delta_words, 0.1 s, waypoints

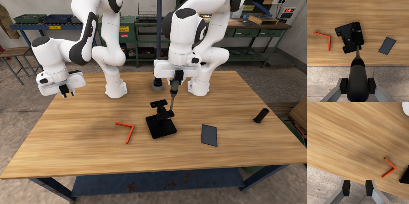R -449 491 567, -1 100 0, 88 1 48, 28. L 109 380 535, 0 100 -1, 100 0 6, 36. Camera 770, 1 69 72, 100 -1 0

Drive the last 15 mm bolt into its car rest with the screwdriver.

R right 0 tipaway 0 L left 1 down 12 away 5 cw 1 close 36
